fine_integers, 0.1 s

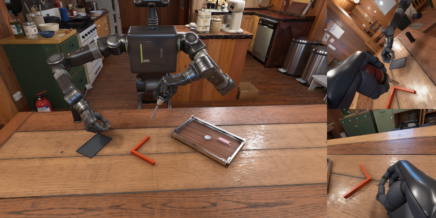R 485 -213 101, -3 77 -64, 100 3 -1, 0, tips 17 40 106, 19 52 108, 6 45 62, -10 43 56, -22 42 51. L 452 34 240, 7 -40 -91, -1 92 -40, 26, tips 15 -26 124, 24 -66 125, 6 -68 125, -10 -43 56, -22 -42 51. Base. Camera 1194 1 658, -84 5 -54, 5 100 0
48549,-21256,10148,-16662,-17122,-7766,0,1749,3958,10581,1913,5160,10779,638,4529,6241,-967,4314,5567,-2181,4206,5095,45219,3450,24000,-414,30143,-6307,2617,1532,-2581,12403,2425,-6578,12524,588,-6817,12469,-986,-4315,5592,-2204,-4161,5078,0,0,0

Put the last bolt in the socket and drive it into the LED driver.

48313,-19441,10908,-14669,-17402,-7577,0,1973,5526,9563,2204,3687,9705,635,4462,6309,-979,4272,5572,-2111,4125,5165,44765,-1016,25602,-2821,29733,-6703,1131,1720,-5770,11112,2237,-5416,12230,569,-5553,12007,-987,-4321,5634,-2157,-4155,5133,-7,5,0
